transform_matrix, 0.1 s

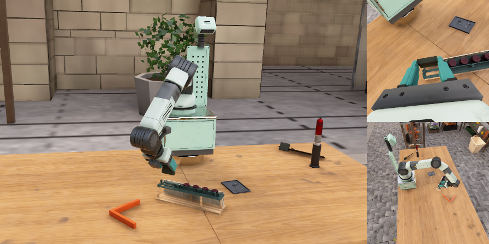R 426 -158 139, -58 45 -68, 61 79 -1, 48. Camera 1821 -398 693, -94 20 -26, 20 98 3
matrix: -0.532 0.613 -0.584 0.426 0.418 0.790 0.448 -0.158 0.736 -0.006 -0.677 0.139; gripper: 0.048

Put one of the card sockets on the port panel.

matrix: -0.533 0.594 -0.602 0.429 0.398 0.804 0.442 -0.153 0.747 -0.004 -0.665 0.126; gripper: 0.038
